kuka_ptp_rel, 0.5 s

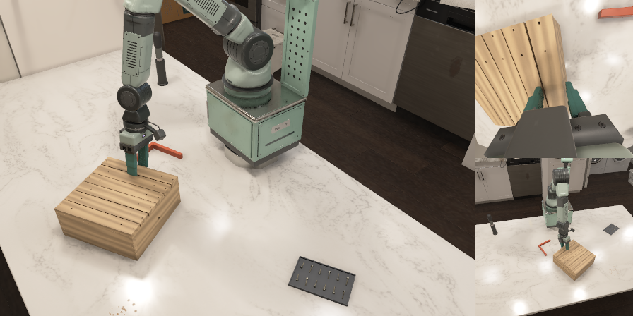R joints 5 39 2 128 50 6 6, 405 -34 112, 16 9 -98, -85 -50 -19, 46. Camera 762 914 913, -48 -62 -62, -79 61 0

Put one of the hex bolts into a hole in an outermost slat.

PTP_REL {A1 -10.91, A2 -3.96, A3 -8.54, A4 -0.89, A5 -3.72, A6 6.65, A7 4.72}
GRIP(33.3)
